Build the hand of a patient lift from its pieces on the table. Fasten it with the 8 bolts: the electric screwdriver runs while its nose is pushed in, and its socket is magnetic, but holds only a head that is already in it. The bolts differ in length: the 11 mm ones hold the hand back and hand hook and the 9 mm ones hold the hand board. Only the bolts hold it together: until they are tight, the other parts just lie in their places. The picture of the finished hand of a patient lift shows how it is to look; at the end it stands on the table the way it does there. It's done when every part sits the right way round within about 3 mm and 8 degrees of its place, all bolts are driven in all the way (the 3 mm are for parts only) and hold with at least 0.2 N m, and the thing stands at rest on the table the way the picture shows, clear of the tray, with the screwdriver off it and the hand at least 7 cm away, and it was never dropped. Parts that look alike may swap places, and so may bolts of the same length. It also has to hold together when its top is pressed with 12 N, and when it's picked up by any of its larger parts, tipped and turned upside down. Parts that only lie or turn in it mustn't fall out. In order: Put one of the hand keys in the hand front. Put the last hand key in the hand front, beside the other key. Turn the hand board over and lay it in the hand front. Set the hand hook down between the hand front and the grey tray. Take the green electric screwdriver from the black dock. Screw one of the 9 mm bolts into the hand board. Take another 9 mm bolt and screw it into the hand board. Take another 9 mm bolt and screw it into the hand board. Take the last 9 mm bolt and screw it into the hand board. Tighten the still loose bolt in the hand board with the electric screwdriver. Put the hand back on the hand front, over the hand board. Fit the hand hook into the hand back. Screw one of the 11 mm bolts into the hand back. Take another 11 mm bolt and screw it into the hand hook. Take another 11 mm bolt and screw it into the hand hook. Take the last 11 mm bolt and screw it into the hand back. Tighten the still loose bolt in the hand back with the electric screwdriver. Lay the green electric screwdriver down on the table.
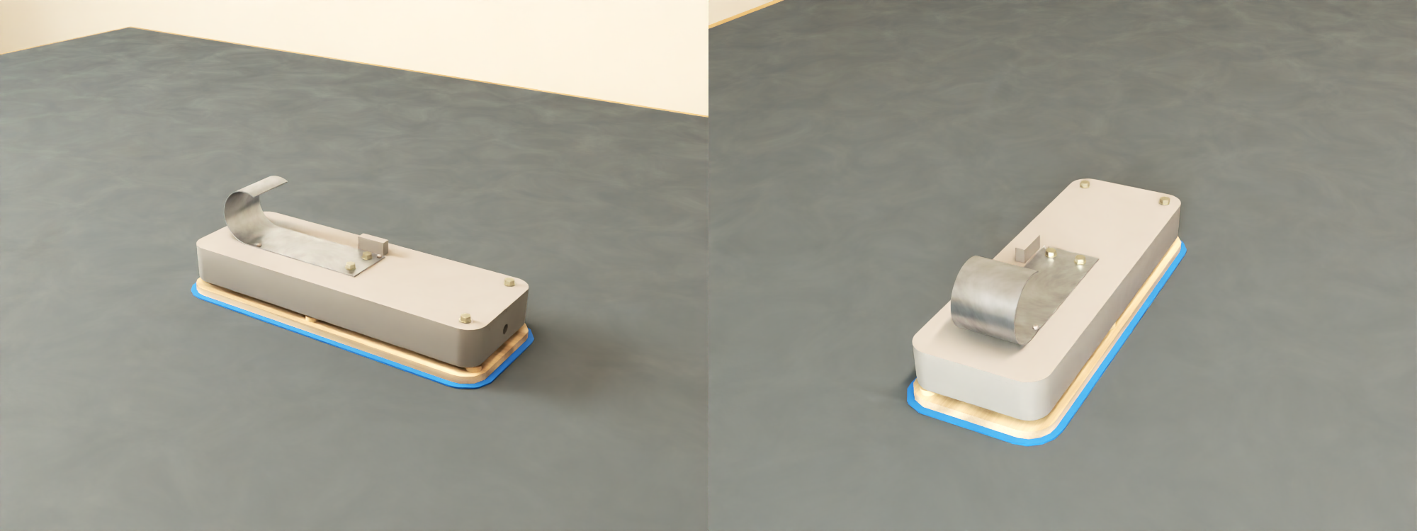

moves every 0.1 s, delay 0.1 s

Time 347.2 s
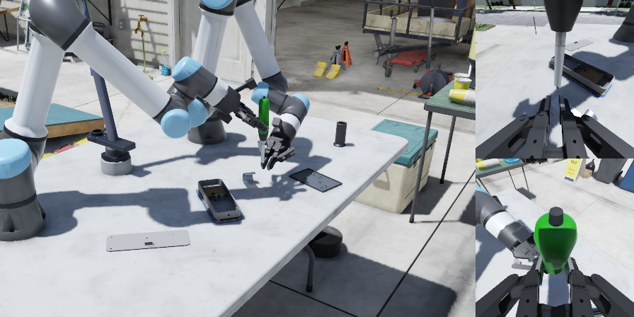C523 R523632621578561514518499402032 L529666628461543419410500544012

R483499491499516500500 L512495511503506495500
R482503491500518500500 L516495509504508493500
R482507490500518500500 L518496507505510491500
R481509490499518500500 L518498504505512489500
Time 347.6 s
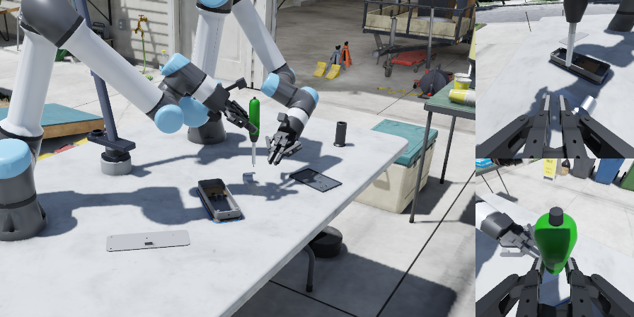C523 R515632617579561495494500400032 L535664632457550424415505552012

R481510490499519500500 L518499502505514488518
R482510490500519500500 L519500502506514489500
R482510490500518500500 L519501502506513489500
R481510490499518501500 L518502502505513489500
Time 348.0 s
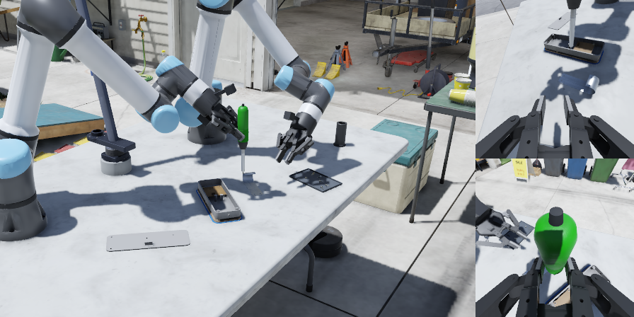C523 R507636613575561474468500405032 L543663633453563438429514569030

R481511490499519501500 L518503501505514489500
R482511491500518500500 L518503501505515490500
R484511492500516500500 L518503502505515491500
R487512493499514501500 L518504502505515491500
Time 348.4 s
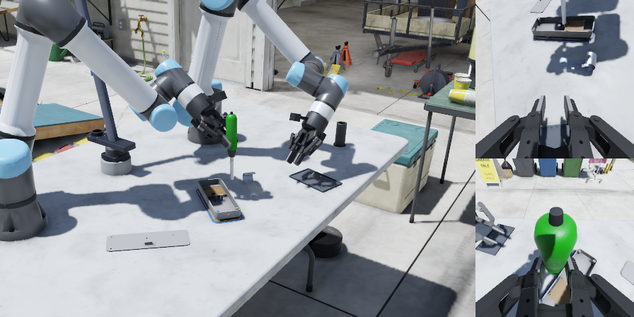C523 R499641609566561456444500417032 L551665634451574453448518583030

R490512494499511501500 L518504502505515491500
R494510497500507500500 L518504501505515491500
R497508499 L518504501505515492500
R499506499500501500500 L518506502505516493500
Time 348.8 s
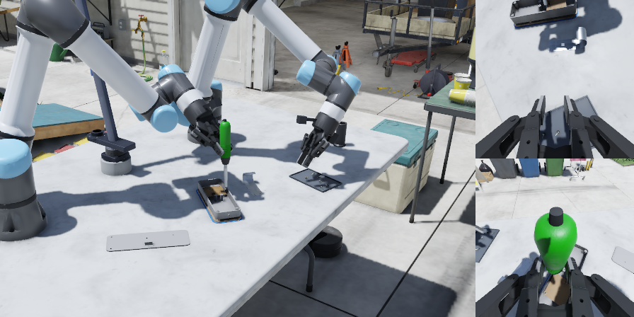C523 R496646607559561447433500425032 L559667635453583470471517594030

R499504500 L518506502505516493500
L517507502505516493500
R500500500 L516507501505516493500
L517508501505516494500
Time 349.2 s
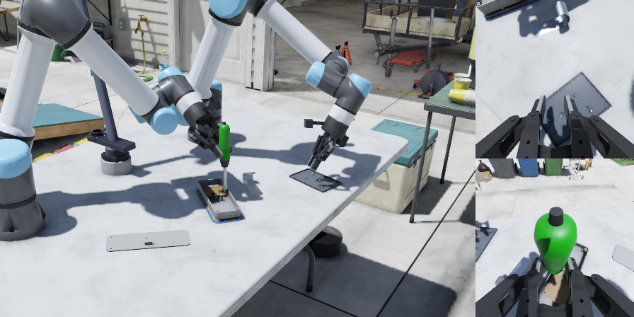C523 R495648607559561447433500426032 L566669636456589487496512599030

L517508501505516495500
L516509501505516495500
L515509501504514494500
R500499500 L512511501504512495500
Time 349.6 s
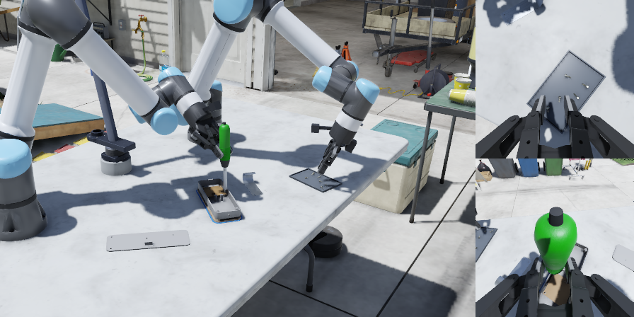C523 R495648606559561447433500426032 L574673637462592504521505598030

L508511501503509497500
L505510501502505498500
L503506500
L501503500
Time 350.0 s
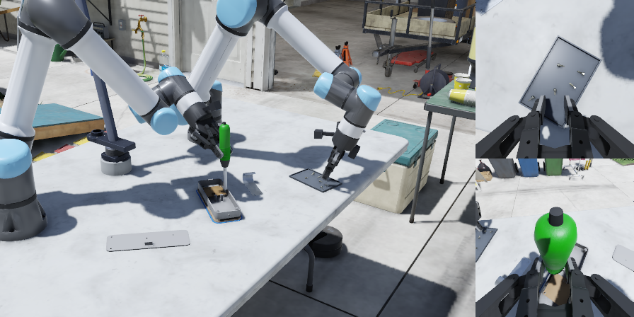C523 R495648606559561447433500426032 L577677637467594511532500595030

hold
hold
hold
hold
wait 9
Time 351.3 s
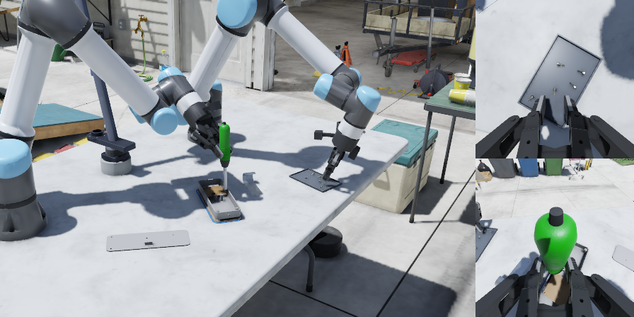C523 R495648606559561447433500426032 L577678637467594511532500595030

hold
hold
hold
hold
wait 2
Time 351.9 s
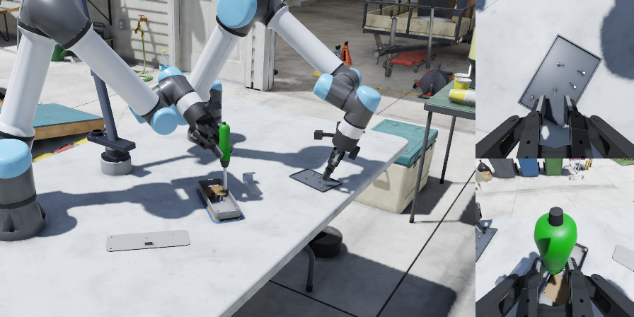C523 R495648606559561447433500426032 L577678637467594511532500595030

hold
hold
hold
hold
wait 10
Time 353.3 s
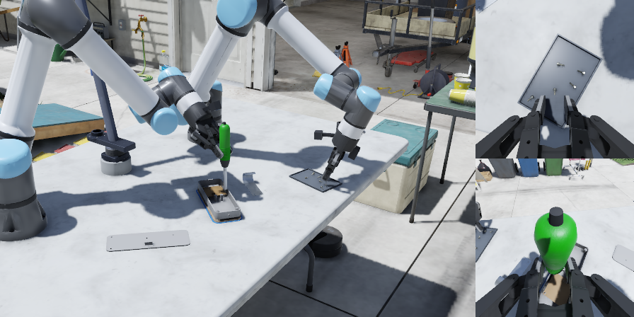C523 R495648606559561447433500426032 L577678637467594511532500595030

hold
hold
hold
hold
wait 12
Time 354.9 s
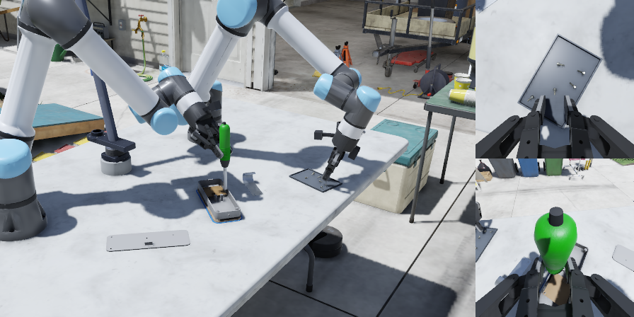C523 R495648606559561447433500426032 L577678637467594511532500595030

hold
hold
hold
hold
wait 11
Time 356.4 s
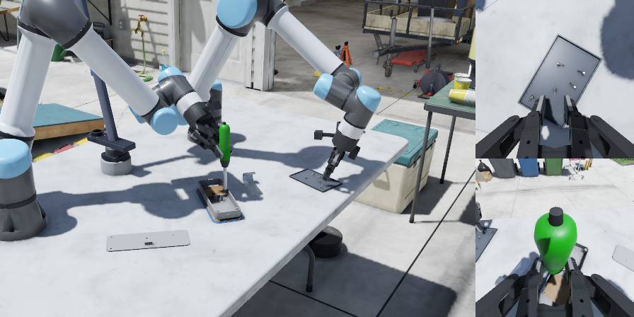C523 R495648606559561447433500426032 L577678637467594511532500595030

hold
hold
hold
hold
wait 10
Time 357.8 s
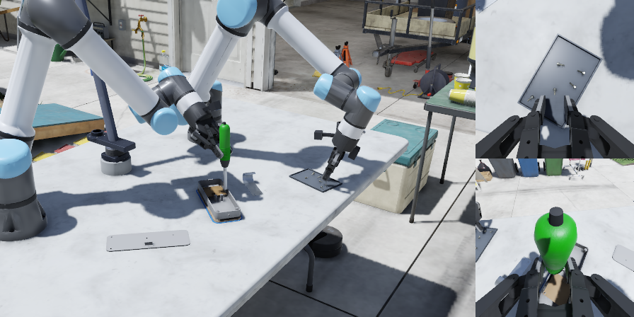C523 R495648606559561447433500426032 L577678637467594511532500595030

hold
hold
hold
hold
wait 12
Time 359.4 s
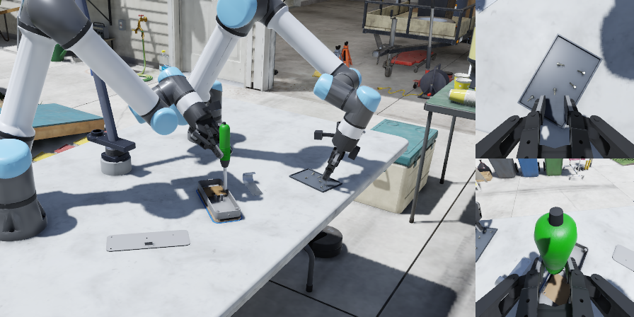C523 R495648606559561447433500426032 L577678637467594511532500595030

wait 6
R500500500
R500501499
R500503499
R500503500
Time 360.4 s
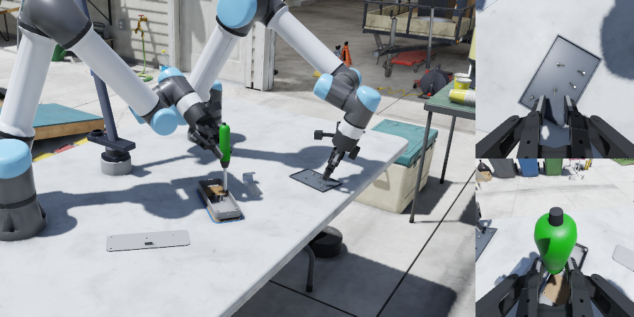C523 R495648606559561447433500426032 L577678637467594511532500595030

R500503500
R500503500
R500503500 L500500500500501500500
R500503500
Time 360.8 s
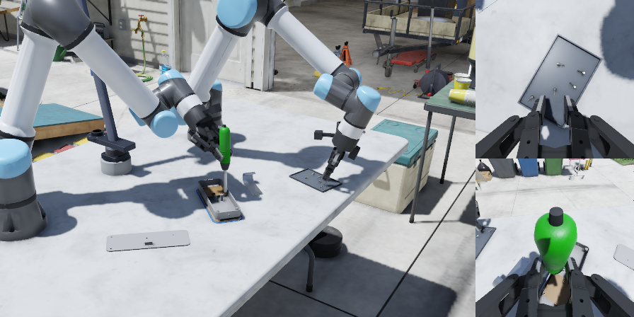C523 R495650606559561447433500426032 L577678637467594511532500595030

R500503500
R500503500
R500503500500500500500
R500501500
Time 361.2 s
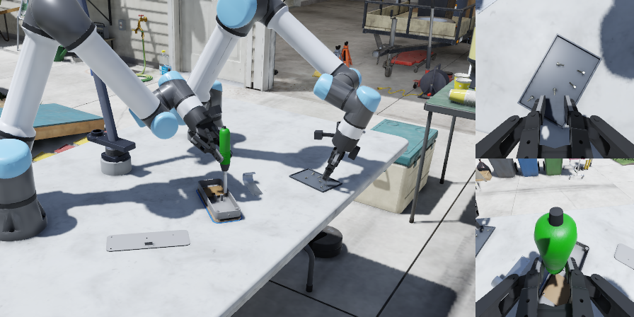C523 R495651606559561446433499426032 L577678637467594511532500595030

hold
R500502500
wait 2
R500501501
hold
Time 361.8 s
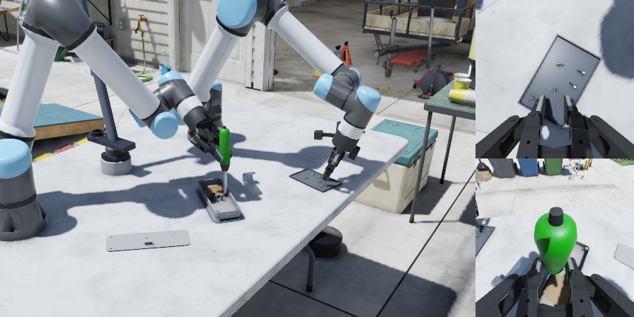C523 R495651606559561446433499426032 L577678637467594511532500595030

R500502500
R500502499
hold
R500501499
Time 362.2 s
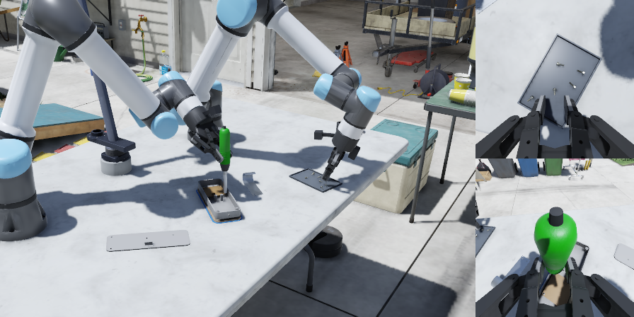C523 R495651606559561446433499426032 L577678637467594511532500595030

R501501499
hold
R502502500
R501502501
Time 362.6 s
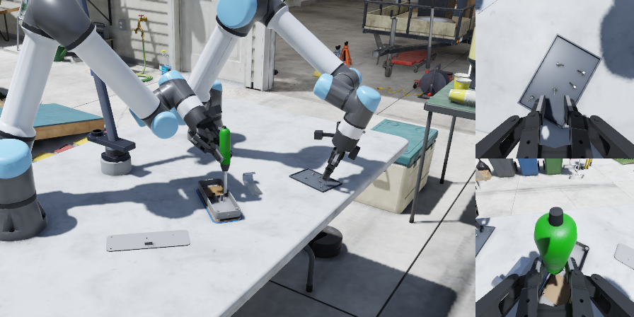C523 R496650606558561447433500426032 L577678637467594511532500595030

R501501502
R500501502
R499502501
R498502501
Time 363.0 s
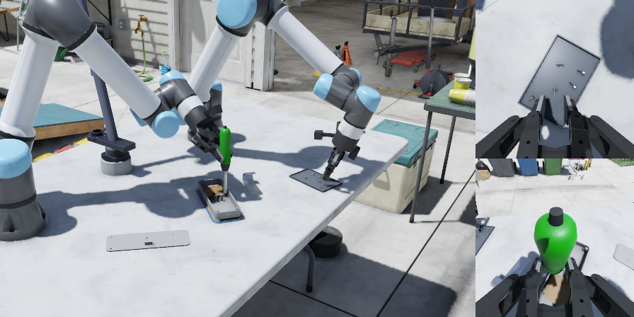C523 R496650606558561446433498426032 L577678637467594511532500595030

R498501500
R499501499
R499502498
hold
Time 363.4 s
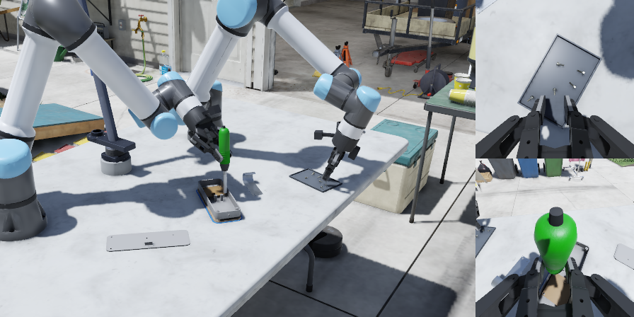C523 R495650606559560446433500426032 L577678637467594511532500595030

hold
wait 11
L500500500500500499479
L500500500499500497500
R500501500 L499501500498500495500
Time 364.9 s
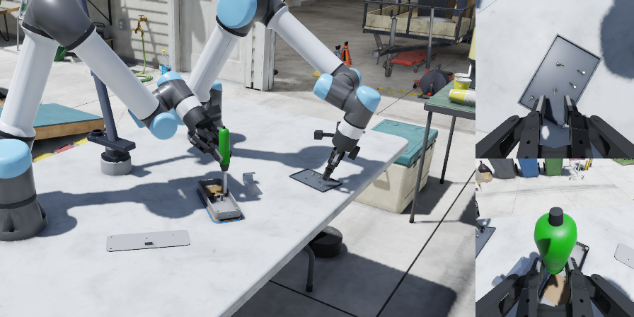C523 R495650606559560447433500426032 L577678637468594511532500595030

L499502501497500492500
R501502501 L499501501496501489500
L498501500495501486500
L498502500494501484500
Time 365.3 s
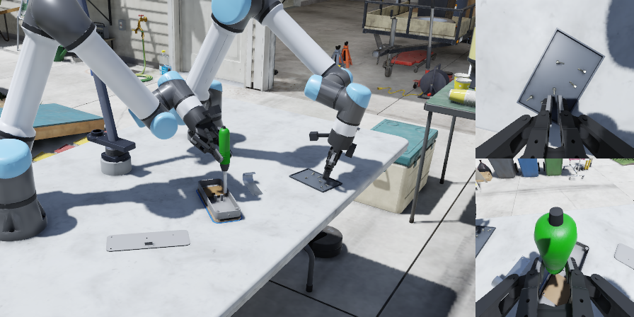C523 R495651606559561446433500426032 L577678637478597507533500594008

L498501501494501484500
R501502501 L499501501494501484500
R501503500 L499502500494501484500
R500503500 L498503500495501487500
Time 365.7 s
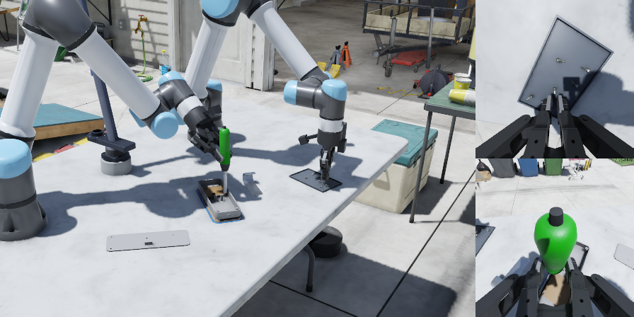C523 R495651606558561446433499426032 L576679637502600499534500594008

R500503500 L498502500497501490500
R500504500 L499503501498500493500
R500504500 L500504501499500496500
L500504500
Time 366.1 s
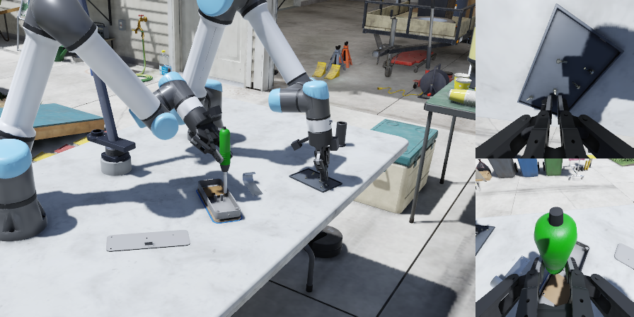C523 R495651606559560446433499426032 L576680638518598493535500594008

L500504500
R501504500 L500503500
L500502500
L500501500
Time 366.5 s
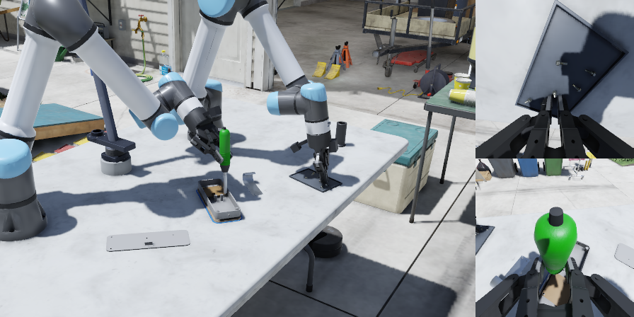C523 R495652606559560446433499426032 L576682638519598493536500593008

hold
hold
R500503500
hold
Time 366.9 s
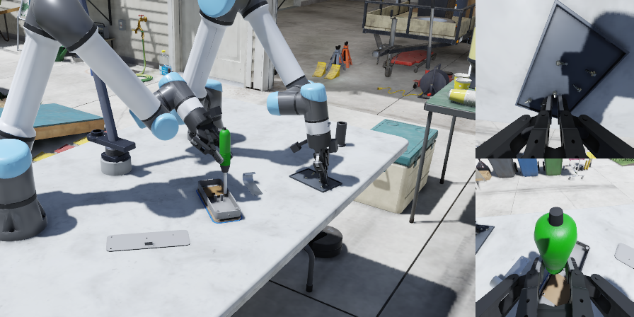C523 R496652606558561446433499426032 L576682638519598493536500593008

hold
hold
hold
hold
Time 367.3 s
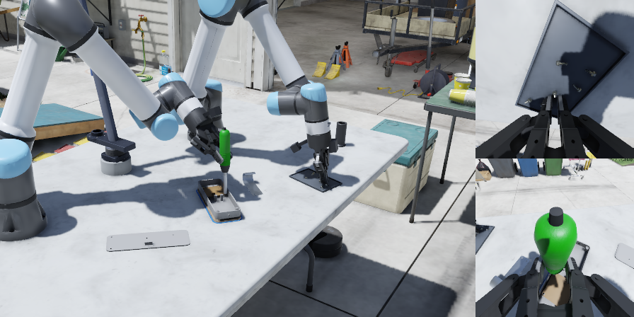C523 R495652606559560446433499426032 L576682638519598493536500593008

R500503500
hold
hold
R500503501
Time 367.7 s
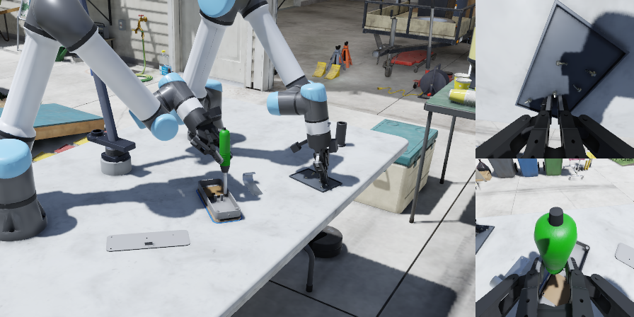C523 R495652606559560446433499426032 L576682638519598493536500593008

R500504501
hold
hold
R500503500
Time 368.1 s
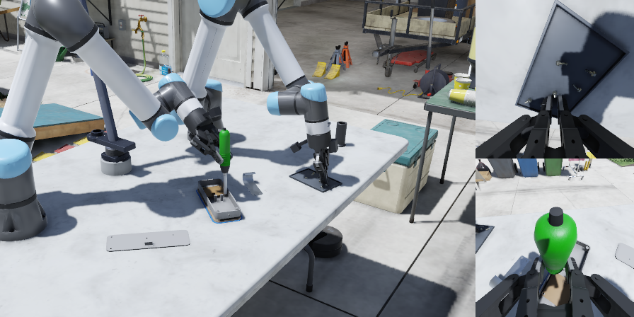C523 R495652606559560446433499426032 L576682638519598493536500593008

hold
hold
hold
R500504500
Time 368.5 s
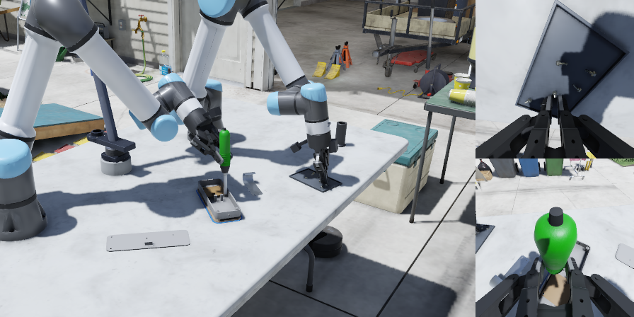C523 R495652606559560446433499426032 L576682638519598493536500593008

hold
hold
hold
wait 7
R500502500501499500500
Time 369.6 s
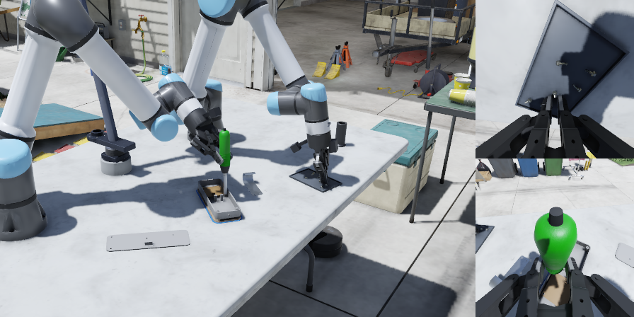C523 R495652606559560446433499426032 L576682638519598493536500593008

R500501500501498500500
R500500500501497501500
R500500500501497501500
R500500500500497500500
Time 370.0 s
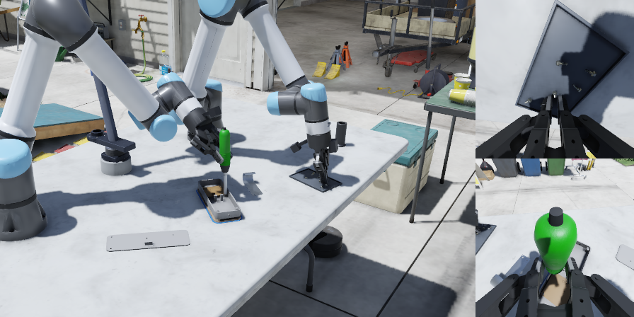C523 R495651606560561448435499424032 L576682638519598493536500593008

R500501501500498500500
R500501500
hold
hold
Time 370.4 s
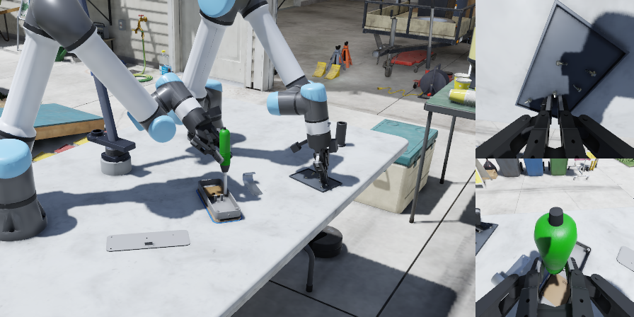C523 R495651606561561449437499423032 L576682638519598493536500593008

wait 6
L500501500500500500495
hold
hold
R500501501
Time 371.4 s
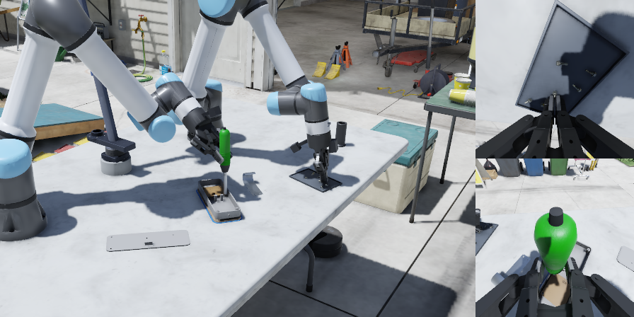C523 R495651606561561449437499423032 L576682638519598493536500593002

hold
R500500501
hold
R501500501
R501499501
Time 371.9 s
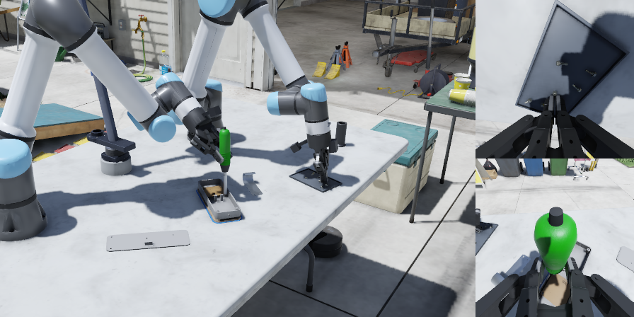C523 R496651606561561449437499423032 L576682638519598493536500593002

R500497501
R500496501
R500494501
R500493501
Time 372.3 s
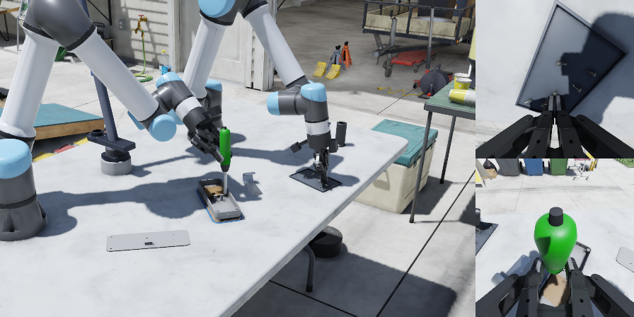C523 R496651606561561449437499423032 L576682638519598493536500593002

R499495500
R500497500
R500498500
hold
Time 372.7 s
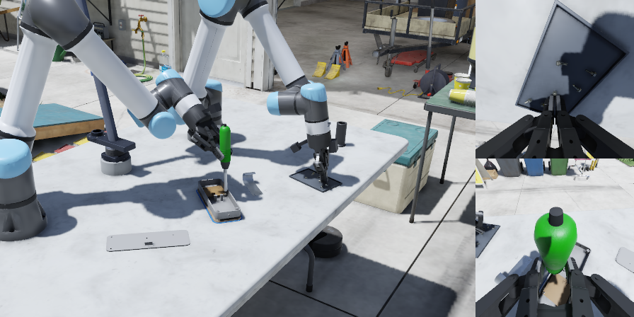C523 R496649606561561450437499423032 L576682638519598493536500593002

hold
R500499500
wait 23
L500496500
L499491500499499500500
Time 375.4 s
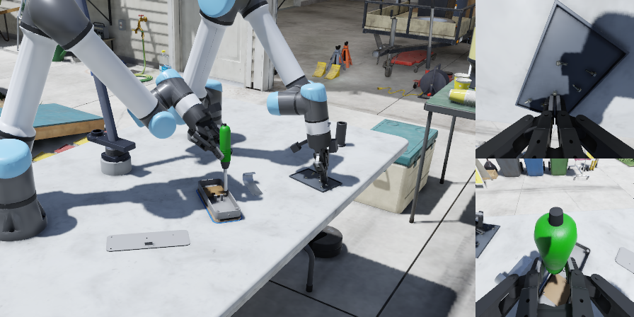C523 R496649606561561450437499423032 L576682638519598493536500593002

L497485499498497502500
L494483499497496505500
L491481498495493508500
L487483497494491510500
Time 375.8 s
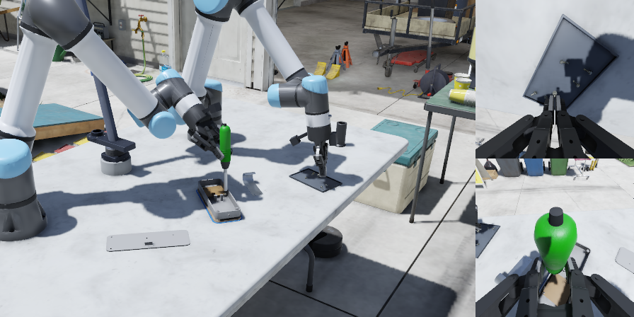C523 R496649606561561450437499423032 L574675637514598490531505595002

L486485496493490512500
L486487497492489513500
L485487497492488513500
L484488496492488513500
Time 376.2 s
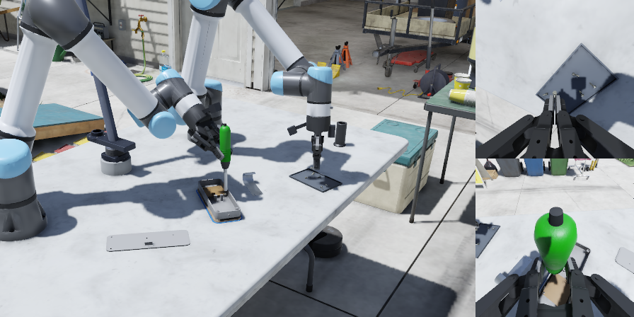C523 R496649606561561450437499423032 L567669636500598481513519597002

L485490496492488514500
L485491496493489514500
L484493496494489514500
L483495496494488514500
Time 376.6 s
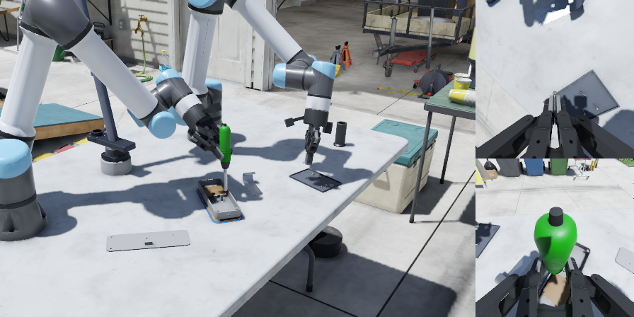C523 R496649606561561450437499423032 L561664634485594469490530595002

L483497496494488514500
L483499496494488514500
L482500496494488514500
L482500496494489514500
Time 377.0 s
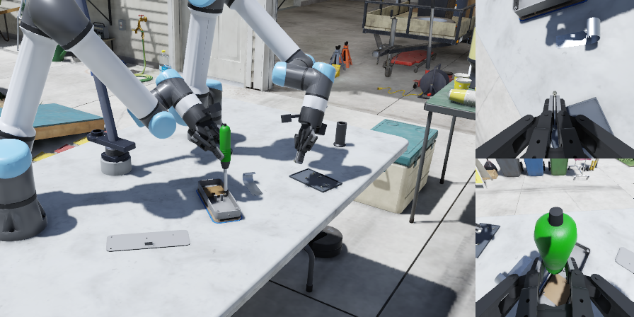C523 R496649606561561450437499423032 L553663632474586457467534588002

L483500497495489514500
L484499496495488514500
L483500496495488515500
L483501497495489515500
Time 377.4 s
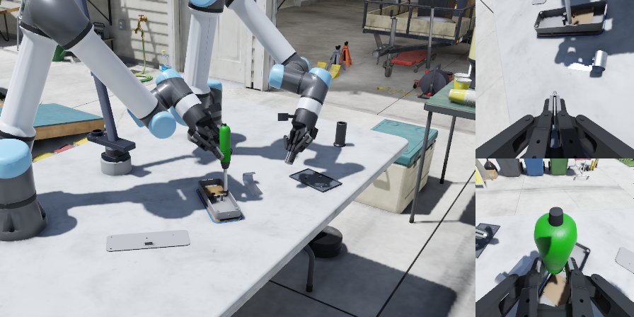C523 R496649606561561450437499423032 L545663630466576445445531577002

L483502497495489514500
L484503496495489514500
L485504497495489515500
L484505497495489515500
